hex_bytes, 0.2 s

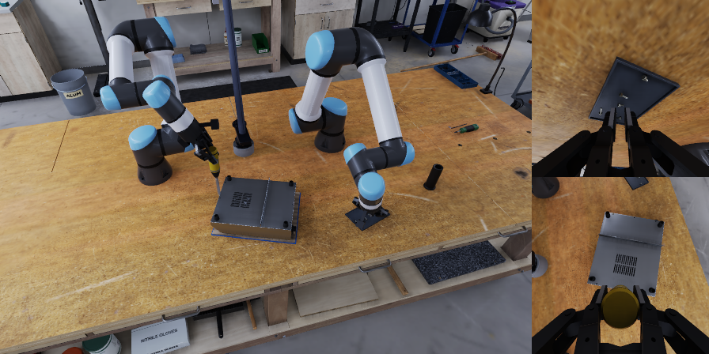R -196 715 869, 48 88 3, 5 0 -100, 36. L 373 947 801, 24 89 38, -84 -1 55, 11. Camera 999, -1 69 73, 100 2 0

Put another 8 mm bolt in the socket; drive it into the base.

800800800800800800B167EA80A7FE933831A77DD8
